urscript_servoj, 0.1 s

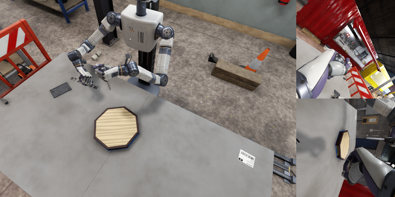R joints 33 39 -20 104 72 -65 -83, 617 -196 152, 73 7 -68, -9 100 0, 0, tips 18 38 106, 19 51 108, 6 45 63, -10 43 56, -22 41 51. L joints 46 12 -25 104 50 -41 80, 619 -40 412, 8 -100 6, -99 -9 -11, 0, tips 36 -63 104, 19 -35 73, 5 -33 72, -9 -29 69, -21 -28 67. Torso joints 630. Base. Camera 1071 446 1048, -51 -17 -84, -38 92 5
servoj([0.5799, 0.6783, -0.3551, 1.8105, 1.2585, -1.1381, -1.4541]) # right
rq_move(255) # right
set_thumb([0.018, 0.038, 0.106]) # right
set_index([0.019, 0.051, 0.108]) # right
set_middle([0.006, 0.045, 0.063]) # right
set_ring([-0.010, 0.043, 0.056]) # right
set_little([-0.022, 0.041, 0.051]) # right
servoj([0.8010, 0.2045, -0.4369, 1.8098, 0.8671, -0.7224, 1.4013]) # left
rq_move(255) # left
set_thumb([0.036, -0.063, 0.104]) # left
set_index([0.019, -0.035, 0.073]) # left
set_middle([0.005, -0.033, 0.072]) # left
set_ring([-0.009, -0.029, 0.069]) # left
set_little([-0.021, -0.028, 0.067]) # left
set_torso([0.630])
set_base([0.000, 0.000, 0.0000])

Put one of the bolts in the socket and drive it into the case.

servoj([0.5025, 0.6492, -0.3475, 1.9103, 1.1638, -0.9963, -1.4914]) # right
set_thumb([0.019, 0.042, 0.104]) # right
set_index([0.020, 0.047, 0.106]) # right
set_ring([-0.010, 0.043, 0.055]) # right
set_little([-0.021, 0.041, 0.051]) # right
servoj([0.8048, 0.2060, -0.4377, 1.8117, 0.8645, -0.7296, 1.4038]) # left
set_thumb([0.034, -0.074, 0.096]) # left
set_index([0.021, -0.043, 0.054]) # left
set_middle([0.005, -0.044, 0.053]) # left
set_ring([-0.010, -0.040, 0.049]) # left
set_little([-0.023, -0.040, 0.044]) # left
set_base([0.000, 0.000, -0.0001])
